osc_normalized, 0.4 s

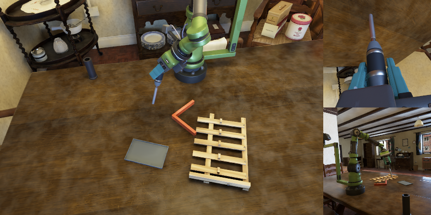R 259 -191 999, -29 -55 -78, 70 -68 21, 34. Camera 884 -242 1508, -66 6 -74, 14 99 -4

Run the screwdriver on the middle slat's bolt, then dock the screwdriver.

[-0.366, -0.445, 0.037, 0.082, 0.005, -0.086, 0.99]
